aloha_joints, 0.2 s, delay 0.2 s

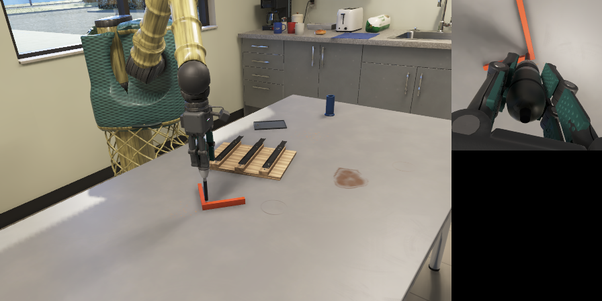R joints 149 26 -58 95 20 -49 119, 452 -836 928, 1 1 -100, -21 -98 -1, 33. Torso joints 523. Base. Camera 678 -1735 1374, -16 89 -42, 99 15 -6
[2.595, 0.446, -1.006, 1.664, 0.350, -0.851, 2.071, 0.29, 0.523, 0.000, 0.000, 0.000]

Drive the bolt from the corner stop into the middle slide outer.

[2.582, 0.438, -1.007, 1.660, 0.346, -0.855, 2.078, 0.21, 0.523, 0.000, 0.000, 0.000]
